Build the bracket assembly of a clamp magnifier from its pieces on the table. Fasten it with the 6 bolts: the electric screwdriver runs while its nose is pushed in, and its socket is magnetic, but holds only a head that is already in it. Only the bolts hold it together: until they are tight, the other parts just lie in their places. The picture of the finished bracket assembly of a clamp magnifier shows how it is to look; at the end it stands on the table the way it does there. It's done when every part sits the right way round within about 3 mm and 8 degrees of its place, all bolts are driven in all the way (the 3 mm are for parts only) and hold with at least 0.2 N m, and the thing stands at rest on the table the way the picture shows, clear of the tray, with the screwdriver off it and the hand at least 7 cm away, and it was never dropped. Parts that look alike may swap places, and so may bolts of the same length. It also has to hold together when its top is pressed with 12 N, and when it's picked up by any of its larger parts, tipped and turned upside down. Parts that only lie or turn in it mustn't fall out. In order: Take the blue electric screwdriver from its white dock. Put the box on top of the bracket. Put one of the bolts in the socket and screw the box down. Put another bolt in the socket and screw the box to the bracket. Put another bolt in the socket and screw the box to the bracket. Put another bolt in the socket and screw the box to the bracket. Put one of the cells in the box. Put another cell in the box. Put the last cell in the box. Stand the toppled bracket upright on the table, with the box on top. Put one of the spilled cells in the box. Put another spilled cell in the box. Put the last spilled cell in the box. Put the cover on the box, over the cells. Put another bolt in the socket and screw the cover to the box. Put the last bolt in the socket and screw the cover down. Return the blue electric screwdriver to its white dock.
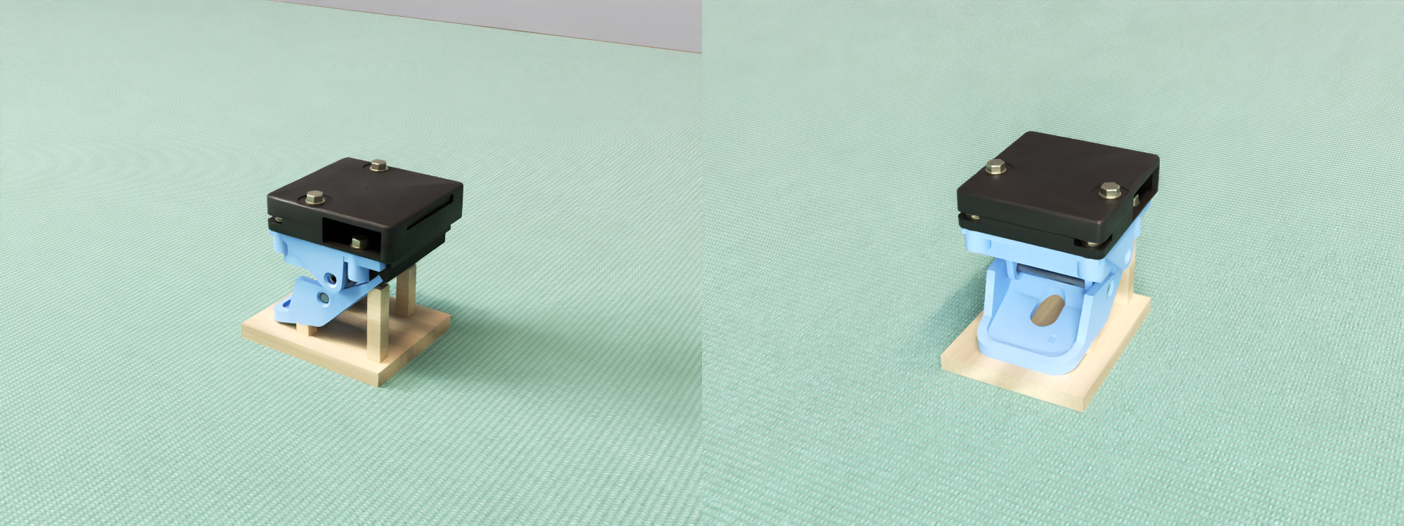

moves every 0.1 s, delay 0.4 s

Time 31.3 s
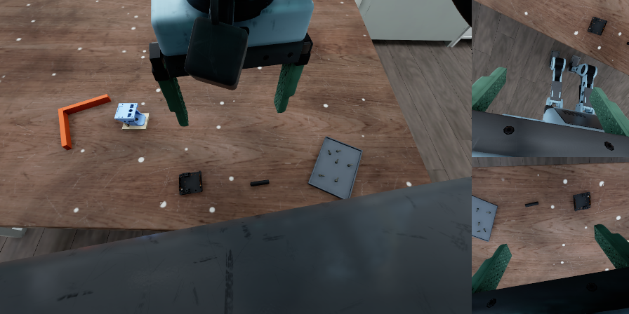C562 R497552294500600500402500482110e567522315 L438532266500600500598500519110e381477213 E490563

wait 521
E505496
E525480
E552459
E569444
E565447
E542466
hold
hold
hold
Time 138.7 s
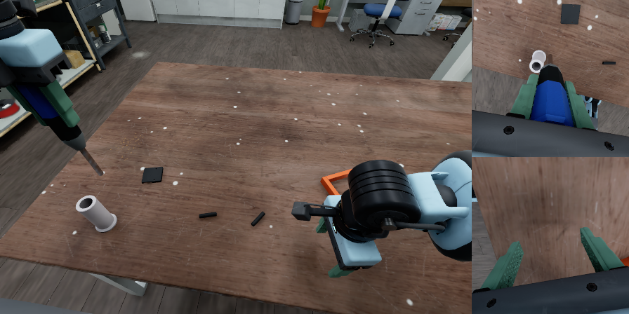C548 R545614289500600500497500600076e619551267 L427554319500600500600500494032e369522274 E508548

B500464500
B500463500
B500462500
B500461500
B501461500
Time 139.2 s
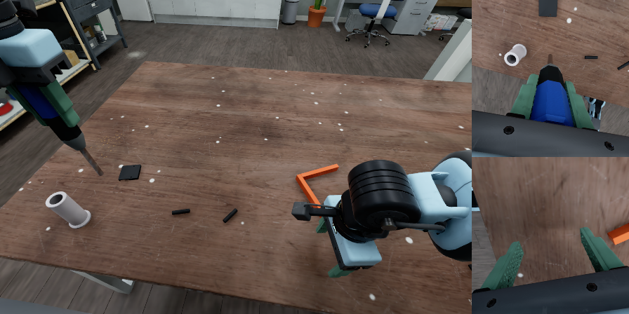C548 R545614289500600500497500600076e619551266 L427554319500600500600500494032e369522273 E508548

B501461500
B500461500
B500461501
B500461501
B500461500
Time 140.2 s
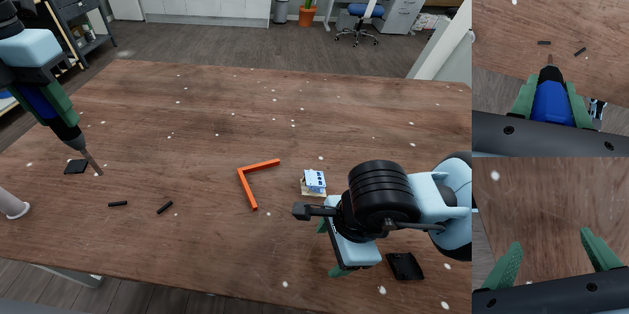C548 R545614289500600500497500600076e619551266 L427554319500600500600500494032e369522273 E508548

B500470500
B500472500
B500474500
L500499500 B500476500
R500500500 B500479501
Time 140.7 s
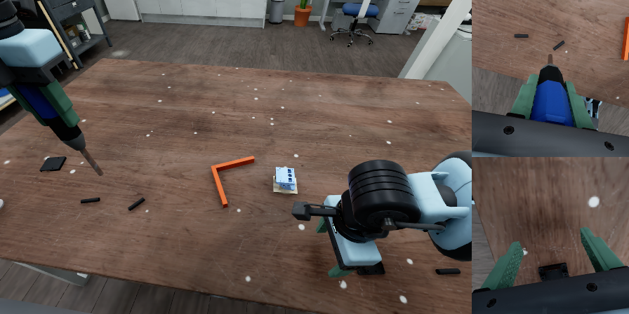C548 R545614289500600500497500600076e617551267 L427554319500600500600500494032e367522274 E508548

B500481501
B500484500
B500487500
B500489500
B500492500
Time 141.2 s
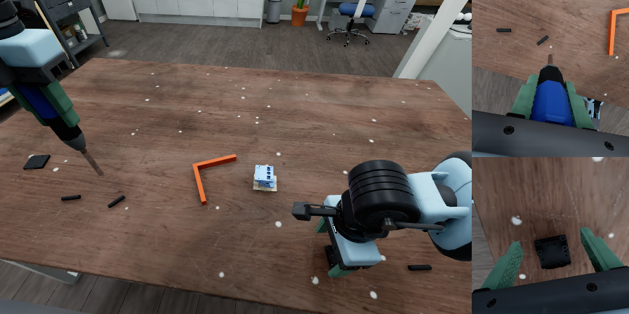C548 R545614289500600500497500600076e619551266 L427554319500600500600500494032e369522274 E508548

B501495500
hold
hold
hold
hold
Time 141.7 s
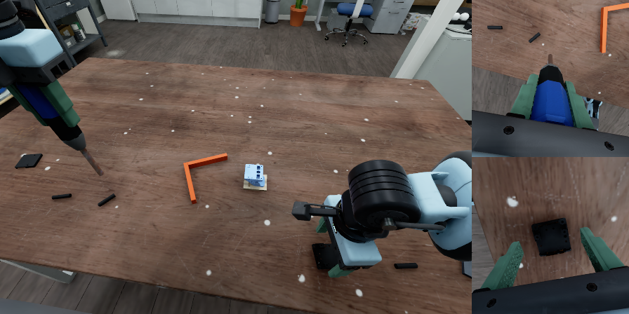C548 R545614289500600500497500600076e619551267 L427554319500600500600500494032e369522274 E508548

hold
hold
hold
hold
hold
hold
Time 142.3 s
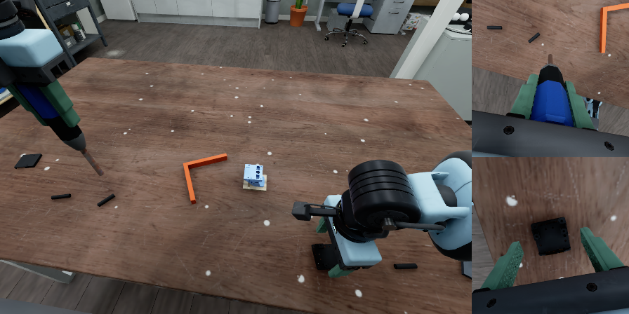C548 R545614289500600500497500600076e619551266 L427554319500600500600500494032e369522274 E508548

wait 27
R500502500500500499500
R500506500500500498500
R500511499500500496500
R500515498500500494500
R500514499500500495500
R500511500500501497500
R501507501
R500504500
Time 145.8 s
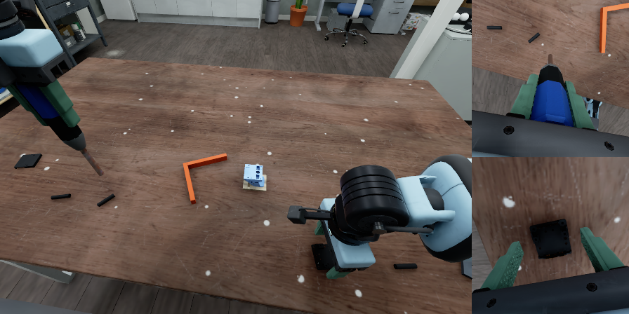C548 R545618289506600500497500600076e616553269 L427554319500600500600500494032e369522274 E508548

hold
hold
R500500500500500500460
R500500500500500500460
R500500500500500500460
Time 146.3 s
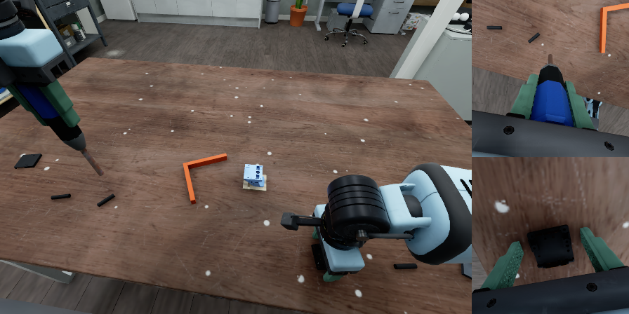C548 R545622289509600500498500600076e615555270 L427554319500600500600500494032e369522274 E508548

R500500500500500500460
R500500500500500500490
R500500500500500500490
R500500500500500500490
hold
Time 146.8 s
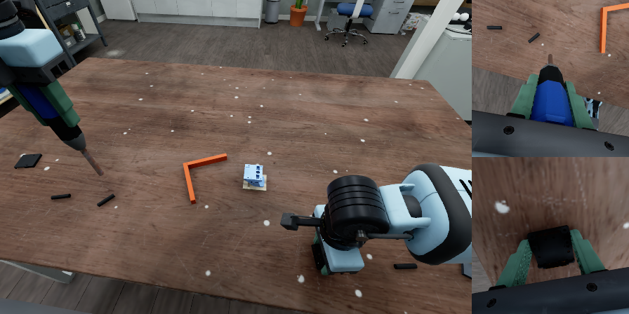C548 R545622289509600500498500600051e615555270 L427554319500600500600500494032e369522274 E508548

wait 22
R500496500
R500491500
R498482503500505501500
R495473506500512501500
R489466512501524502500
R484463518501537503500e489483512
R481468523501544503500
R479478524501546503500
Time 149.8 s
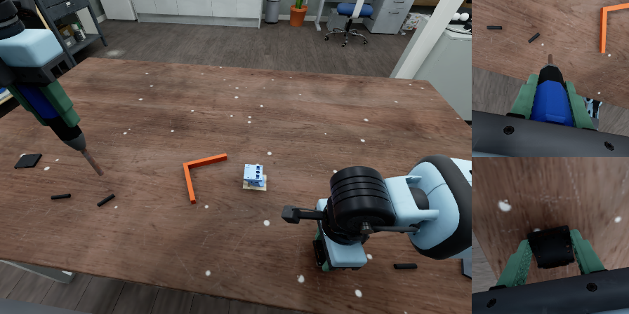C548 R544614290508600499506500600051e614552271 L427554319500600500600500494032e369522274 E508548

R479489525502547502500
R481497525503547501500
R481500524502547501500e481500512
R481500524501547501500
R481500525501547500500
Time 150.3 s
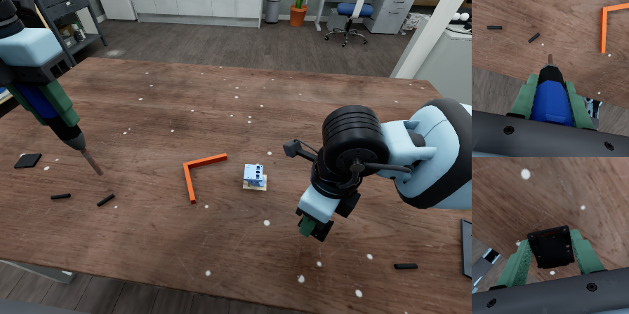C548 R534600302502600498576500565051e606547278 L427554319500600500600500494032e369522274 E508548

R481501524501547500500
R481500524501547500500
R481499524500547500500
R481498524500546500500
R482499524501546500500
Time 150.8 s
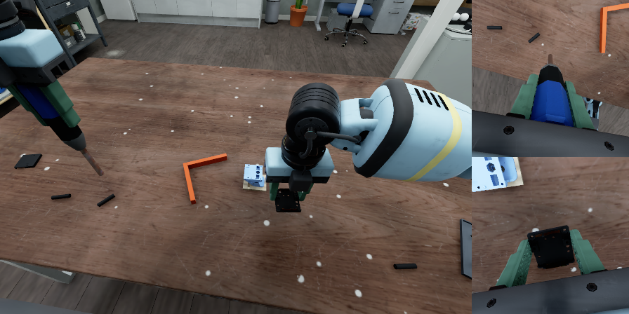C548 R524600315500600500598500481051e594548285 L427554319500600500600500494032e369522274 E508548

R482500523501547500500
R481500523501547500500e473497507
R481503522501544500500
R483507521501541500500
R489512514501528501500
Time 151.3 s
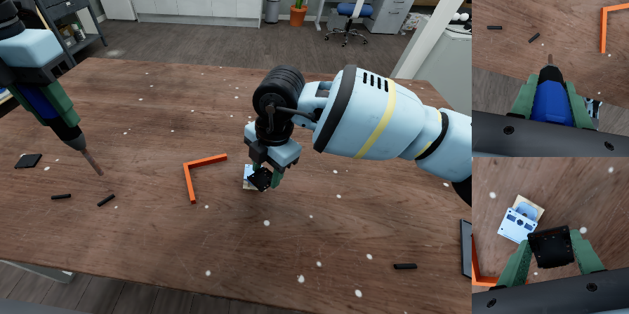C548 R513600329500600500547500412051e580549290 L427554319500600500600500494032e369522274 E508548

R495513506501511501500
R499509501
hold
hold
hold
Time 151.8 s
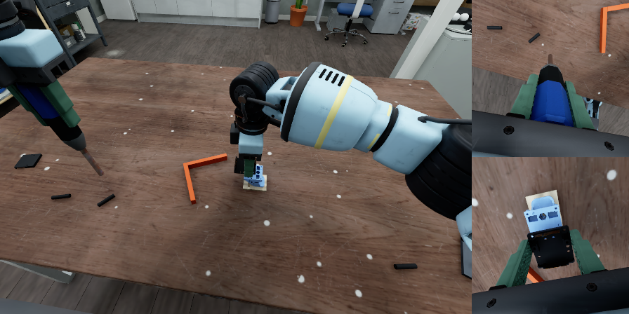C548 R506604337500600501490501400051e569550291 L427554319500600500600500494032e369522274 E508548

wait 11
R501500500
R503501500
R506501501
R510502501
R511503501
R509504501
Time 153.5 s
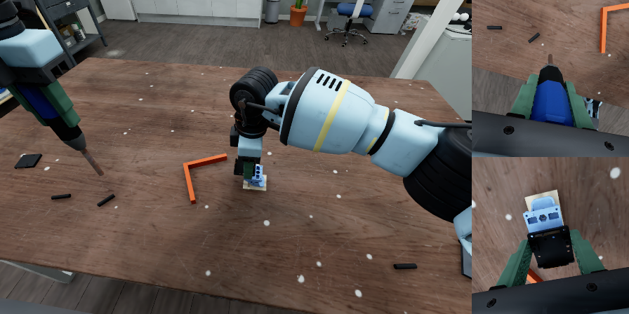C548 R506605337500600501491501400051e569551291 L427554319500600500600500494032e369522274 E508548

R507505502500501499500
R504505501
R501504500500500500500
hold
hold
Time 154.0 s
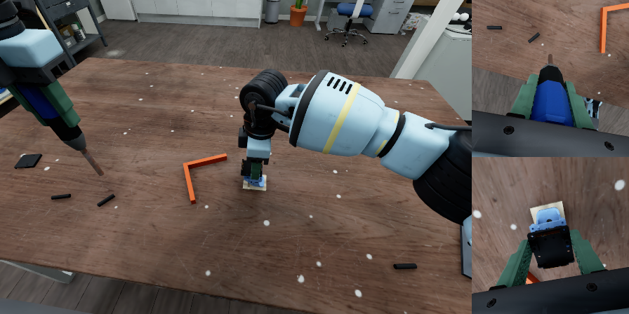C548 R511607338500600501490501401051e572552291 L427554319500600500600500494032e369522274 E508548

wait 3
R499501499
R499502499
R500503500
R501502500
R501502499
hold
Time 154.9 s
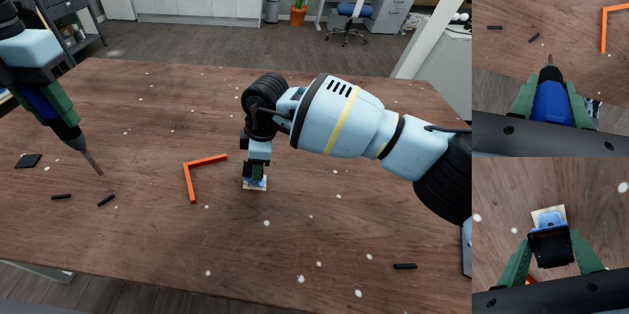C548 R511608338500600501490501401051e573552291 L427554319500600500600500494032e369522274 E508548

R501501500
R500502500
R500502500
hold
hold
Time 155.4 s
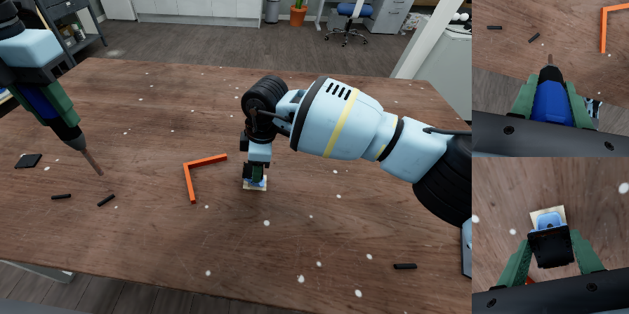C548 R511609338500600501490501401051e573553290 L427554319500600500600500494032e369522274 E508548

R500500500
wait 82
R500500500500500500514
R500500500500500500513
hold
hold
hold
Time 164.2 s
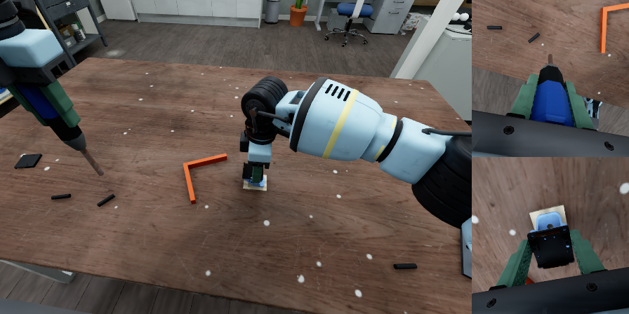C548 R511610338500600501490501401051e573553290 L427554319500600500600500494032e369522274 E508548

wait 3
R499496500
R499491500
R503485498500497500500
R510479494500492500500
R522480489500484500460
R537490482499473500460
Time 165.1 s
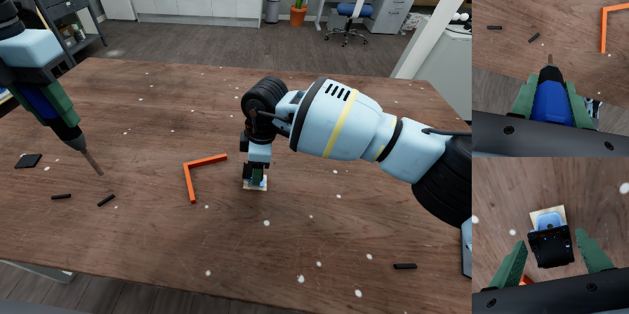C548 R511609338500600501490501401064e572552291 L427554319500600500600500494032e369522274 E508548

R546499478499465500460
R548501477499463500461
R548501476499463499500 L504498500
R548501476499463499500 L510498500
R548501476500463500500 L521497501
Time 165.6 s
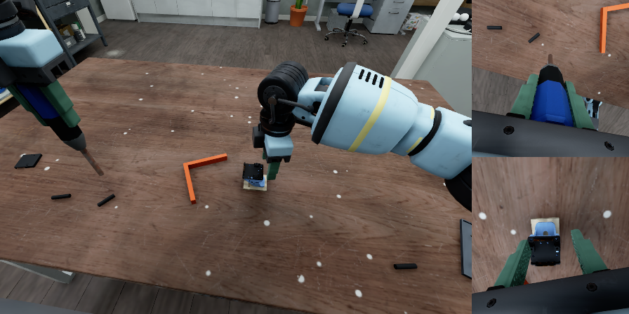C548 R523601332500600501522501402040e589549286 L427554319500600500600500494032e369522274 E508548

R548501477500463500500e541495468 L533496503
R549501478499463500500 L541495503
R549499479499463500500 L544495502
R548499479500463500500 L544495502
R547499479500463500500 L544495502e532488520
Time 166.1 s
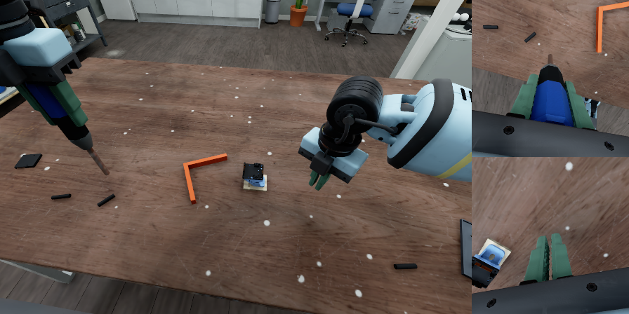C548 R550602319500600501580500440006e614548272 L434554320500600500600500494032e374519279 E508548

R548500477500463499500 L545496501
R548501477499463499500e524494458 L545496501
R547500477498463499500 L545496502
R546500476498463499500 L545496503e539490514
R547502476498463499500 L545495504
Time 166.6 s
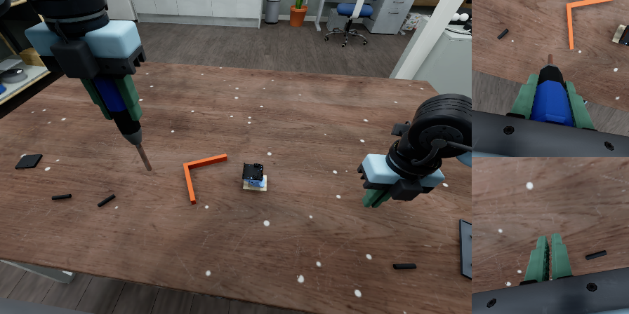C548 R576601308500600500600500506006e632547250 L457552321499600500600500494032e391513291 E508548

R548506477498464498500 L545495504
R547512478498464498500 L545495503
R545519479498465497500 L544496503e542493506
R543522481498468497500 L544496503
R539524482499471498500 L543496502
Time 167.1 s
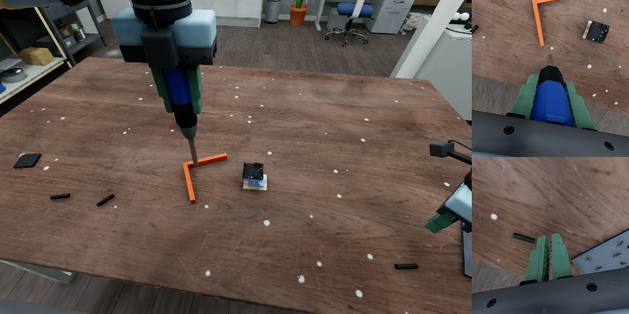C548 R602602295502600498573499568006e641544227 L482549323500600500600500494032e413508299 E508548

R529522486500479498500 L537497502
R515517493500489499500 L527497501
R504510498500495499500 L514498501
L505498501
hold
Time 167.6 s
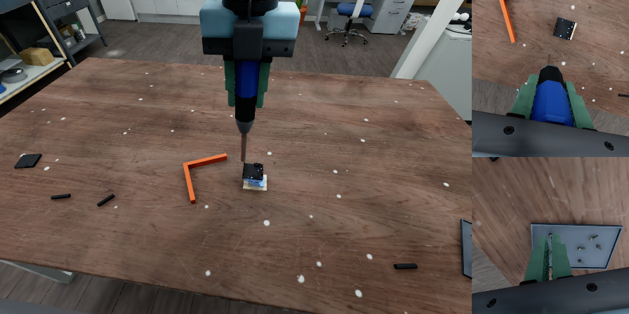C548 R625613284508600499523500597006e643544212 L506548325499600500600501494032e436507301 E508548

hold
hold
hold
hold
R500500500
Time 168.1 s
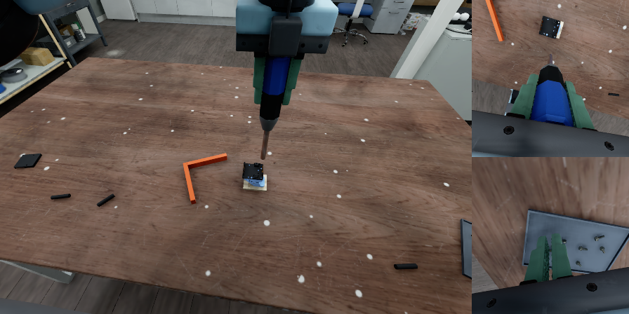C548 R627617283509600499516500599006e643544212 L512547325500600500600500494032e440507301 E508548

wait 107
R503499499500493500500
R506498499499484500500
R510497498499472500500
R512496497500460500500
R514495496500455500500
R513495495500455500500
R509501497500469500500
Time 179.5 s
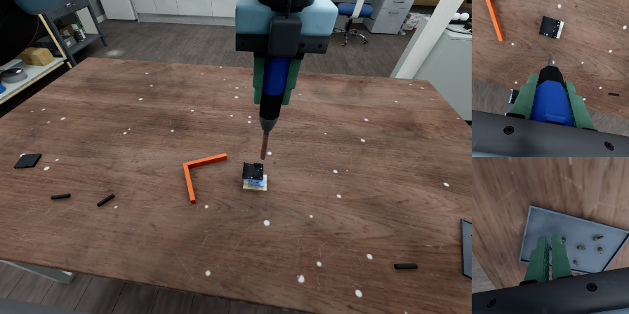C548 R629616283509600500499500600006e643544210 L512547325500600500600500494032e440507301 E508548

R504508499500486500500
R502508500500495500500
R501503500500499500500
hold
hold
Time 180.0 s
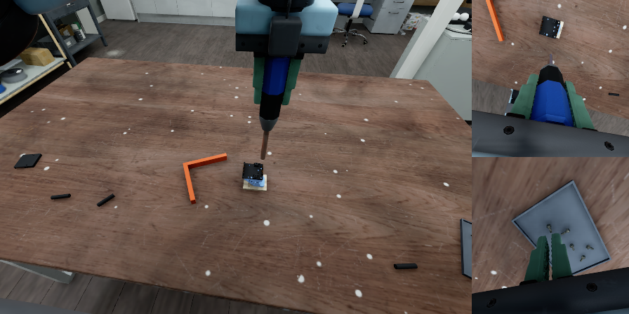C548 R635615281507600506435500576006e643542205 L512547325500600500600500494032e440507301 E508548

hold
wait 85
R500501500501500498500
R500503501504500495500
R500504502506500493500
R501504502507500492500
